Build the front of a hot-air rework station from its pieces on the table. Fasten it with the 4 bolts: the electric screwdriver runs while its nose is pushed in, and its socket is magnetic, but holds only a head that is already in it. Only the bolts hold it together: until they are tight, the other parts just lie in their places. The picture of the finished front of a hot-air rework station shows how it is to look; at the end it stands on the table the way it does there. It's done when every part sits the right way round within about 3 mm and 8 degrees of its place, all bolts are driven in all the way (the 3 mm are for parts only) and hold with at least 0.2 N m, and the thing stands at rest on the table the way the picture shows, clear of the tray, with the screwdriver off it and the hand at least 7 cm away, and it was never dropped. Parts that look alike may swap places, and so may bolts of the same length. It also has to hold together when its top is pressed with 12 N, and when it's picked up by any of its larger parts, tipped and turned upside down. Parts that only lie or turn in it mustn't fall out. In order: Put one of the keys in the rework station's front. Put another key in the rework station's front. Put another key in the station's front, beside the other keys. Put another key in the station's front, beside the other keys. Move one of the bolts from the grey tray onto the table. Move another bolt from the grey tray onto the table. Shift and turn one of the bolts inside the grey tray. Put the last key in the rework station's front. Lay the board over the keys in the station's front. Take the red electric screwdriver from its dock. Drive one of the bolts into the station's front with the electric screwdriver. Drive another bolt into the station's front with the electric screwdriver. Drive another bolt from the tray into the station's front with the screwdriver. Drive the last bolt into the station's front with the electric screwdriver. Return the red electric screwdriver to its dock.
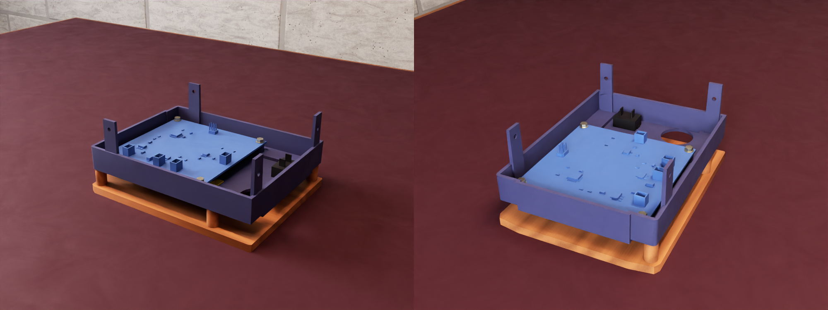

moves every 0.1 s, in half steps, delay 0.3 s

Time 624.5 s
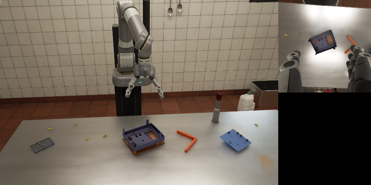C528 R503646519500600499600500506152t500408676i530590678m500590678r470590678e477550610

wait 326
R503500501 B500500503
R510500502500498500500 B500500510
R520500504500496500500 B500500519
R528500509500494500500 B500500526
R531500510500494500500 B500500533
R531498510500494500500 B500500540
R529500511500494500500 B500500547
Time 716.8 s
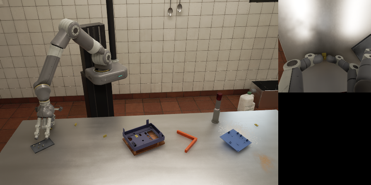C528 R351721543500600491498491400008t500484658i530623658m500515660r470625657e392575595

Rt500504500
Rt500499500m500499500
Rt500500499i500499500m500498498r500497503
Ri500498501r500494505
Rt500502499i500498501m500497499
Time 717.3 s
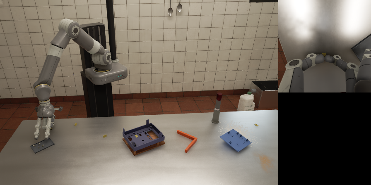C528 R351721543500600491498491400000t500488658i530623658m500509661r470625657e392574595

Ri500501499
Rr500497502
Ri500504497r500497502
hold
hold
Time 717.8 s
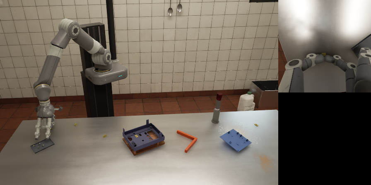C528 R351721543500600491498491400000t500487658i530616665m500509660r470618662e392575595

Ri500501499
hold
hold
Ri500499500
Ri500498501
R501498502i500497502
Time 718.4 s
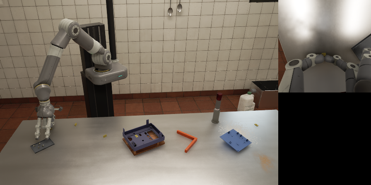C528 R351721543500600491498491400000t500487658i530618662m500509660r470616664e392575595

R501494502
R500484500
R502478499500498500500
R518474496500492500500
R538472491498488501500
R562474487497480499500
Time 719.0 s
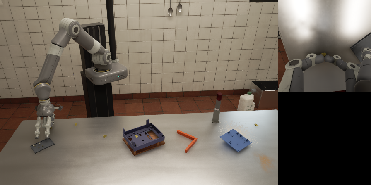C528 R351718544500600491499491400000t500487658i530615664m500509660r470616664e393573596

R582480482499472498500
R594482479499468498500
R598480479497468499500
R598478484497468499500
R597478482497468499500
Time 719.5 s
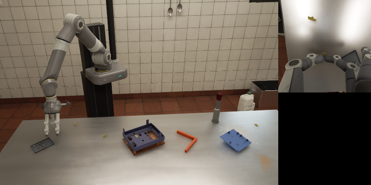C528 R369711539502599490520489403000t500487658i530615664m500509660r470616664e401567600

R596480480499466498500
R596480478498466496500
R597480477497468497500
R598480479497468499500
R601482480499468498500
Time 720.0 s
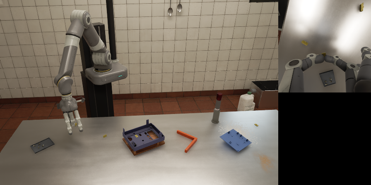C528 R397705533507599489550487414000t500487658i530615664m500509660r470616664e410562603

R598482479498468496500
R597482477497468497500
R597482477497468497500
R596482478497468497500
R594480479497466499500
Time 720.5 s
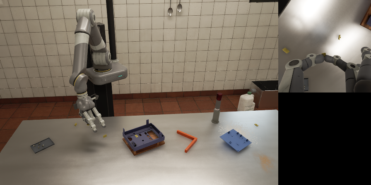C528 R424700527512599489574484434000t500487658i530615664m500509660r470616664e418561603

R595480481497466499500
R596480480497468497500
R597478477497468497500
R599476476497468497500
R600482478497468499500
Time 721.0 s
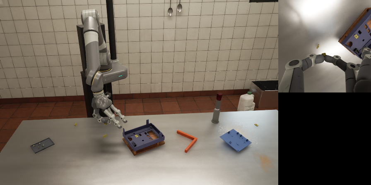C528 R452695521516598491591482462000t500487658i530615664m500509660r470616664e425562601

R601488480497468499500
R597496477497468497500
R597504477497466497500
R596514480497468497500
R595522483497468497500
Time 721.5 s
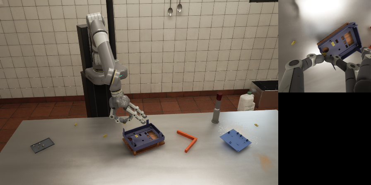C528 R480690515519598494598480492000t500487658i530615664m500509660r470616664e433568595

R591524482497468497500
R587526480497470497500
R567534483497478499500
R544544491497486499500
R522548496497492499500
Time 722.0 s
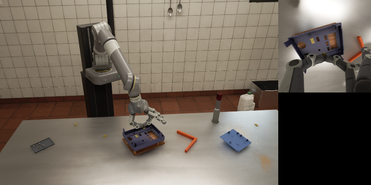C528 R506696510522598499595479523000t500487658i530615664m500509660r470616664e444582584

R508548498
R502540499
R502530499
R500516500
hold
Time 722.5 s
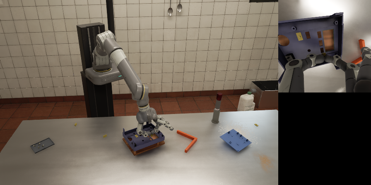C528 R512709508522598499593479530000t500487658i530615664m500509660r470616664e449591578

hold
hold
hold
hold
hold
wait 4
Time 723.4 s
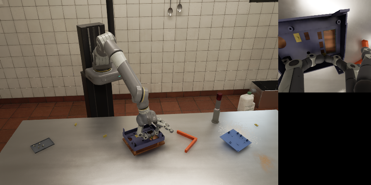C528 R512711508522598499593479530000t500487658i530615664m500509660r470616664e449592578

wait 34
R499502503500502500500
R497504503499506498500
R497506503499508498500
R497506503499508498500
R499508503
R498508501498502501500
R498508501
R501506502500500500500
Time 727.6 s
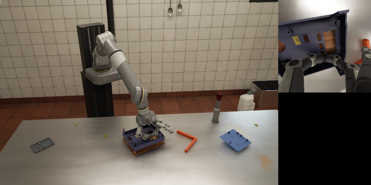C528 R512712509523597497594478525000t500487658i530615664m500509660r470616664e448591578

R498504501
hold
R496500502
R495502503
R495502503
